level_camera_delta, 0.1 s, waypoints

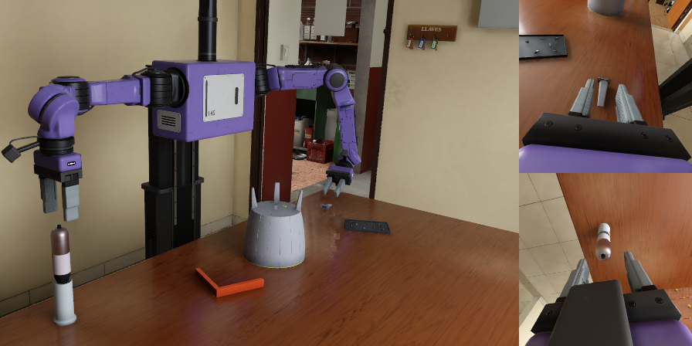R -395 366 1020, 0 100 0, 80 0 -60, 62. L 291 562 1887, -43 47 -77, -87 0 49, 38. Base. Camera 619, 1 26 97, 100 -4 0

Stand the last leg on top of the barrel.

R500500500501499500500 L495522489500501499500 B500500500
